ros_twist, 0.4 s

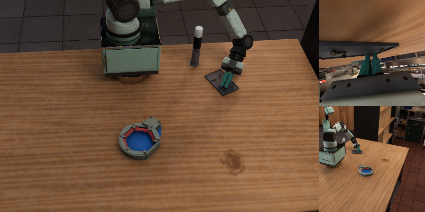R 163 424 25, 69 -46 -56, 55 83 0, 8. Camera 1486 -98 1429, -65 11 -75, 12 99 4

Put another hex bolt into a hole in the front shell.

twist: {linear: {x: 0.037, y: -0.046, z: 0.095}, angular: {x: -0.02, y: 0.32, z: 0.21}}
gripper: {position: 0.000}
